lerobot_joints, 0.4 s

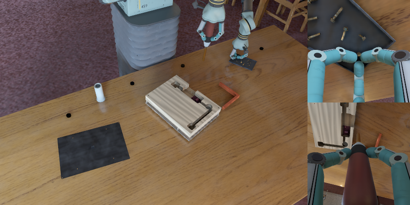R joints 117 -3 -99 59 -101 116 119, 528 69 373, 0 0 -100, 11 99 0, 26, tips 0 -22 145, 20 11 146, -15 8 144. L joints 82 74 -114 104 -120 70 -67, 384 457 3, 0 0 -100, 16 -99 0, 8, tips 0 12 132, 10 -6 132, -11 -6 132. Torso joints 352. Base. Camera 1208 -555 1002, -56 30 -77, 45 89 1
{"right_j1.pos": 116.5, "right_j2.pos": -3.3, "right_j3.pos": -98.8, "right_j4.pos": 59.3, "right_j5.pos": -101.0, "right_j6.pos": 116.2, "right_j7.pos": 119.0, "right_grip.pos": 18, "right_thumb_x.pos": 0.0, "right_thumb_y.pos": -22.2, "right_thumb_z.pos": 145.0, "right_index_x.pos": 20.0, "right_index_y.pos": 11.2, "right_index_z.pos": 145.8, "right_middle_x.pos": -15.1, "right_middle_y.pos": 8.4, "right_middle_z.pos": 144.4, "left_j1.pos": 82.0, "left_j2.pos": 74.1, "left_j3.pos": -114.0, "left_j4.pos": 103.8, "left_j5.pos": -120.3, "left_j6.pos": 70.3, "left_j7.pos": -67.1, "left_grip.pos": 6, "left_thumb_x.pos": 0.0, "left_thumb_y.pos": 12.2, "left_thumb_z.pos": 132.2, "left_index_x.pos": 10.4, "left_index_y.pos": -6.1, "left_index_z.pos": 132.3, "left_middle_x.pos": -10.8, "left_middle_y.pos": -5.8, "left_middle_z.pos": 132.2, "t1.pos": 351.6, "forward.pos": 0.0, "left.pos": 0.0, "turn_left.pos": 0.0}

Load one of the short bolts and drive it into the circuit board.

{"right_j1.pos": 116.6, "right_j2.pos": -3.4, "right_j3.pos": -98.9, "right_j4.pos": 59.1, "right_j5.pos": -100.9, "right_j6.pos": 116.4, "right_j7.pos": 118.8, "right_grip.pos": 8, "right_thumb_x.pos": 1.0, "right_thumb_y.pos": 3.9, "right_thumb_z.pos": 130.2, "right_index_x.pos": -12.1, "right_index_y.pos": -14.6, "right_index_z.pos": 116.8, "right_middle_x.pos": 1.8, "right_middle_y.pos": -1.7, "right_middle_z.pos": 134.4, "left_j1.pos": 81.3, "left_j2.pos": 73.8, "left_j3.pos": -114.0, "left_j4.pos": 103.3, "left_j5.pos": -120.3, "left_j6.pos": 69.5, "left_j7.pos": -66.8, "left_grip.pos": 6, "left_thumb_x.pos": 0.0, "left_thumb_y.pos": 12.1, "left_thumb_z.pos": 132.2, "left_index_x.pos": 10.6, "left_index_y.pos": -6.3, "left_index_z.pos": 132.5, "left_middle_x.pos": -11.0, "left_middle_y.pos": -6.0, "left_middle_z.pos": 132.4, "t1.pos": 351.6, "forward.pos": 0.0, "left.pos": -0.2, "turn_left.pos": 0.0}
